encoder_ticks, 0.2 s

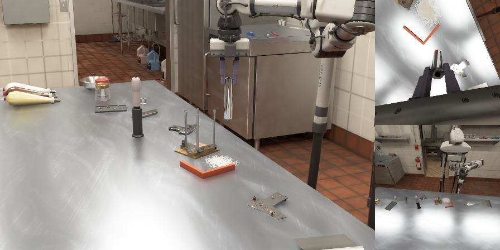R joints -74 109 79 118 67 90 -116, 637 75 321, -1 -1 -100, -93 36 0, 24. Torso joints 683. Base. Camera 1268 1414 648, -33 -89 -30, -94 35 -1
1207,3288,2942,3394,2813,3077,733,24,683,0,0,2048

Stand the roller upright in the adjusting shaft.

1206,3288,2941,3394,2811,3078,732,14,683,0,-39,2049
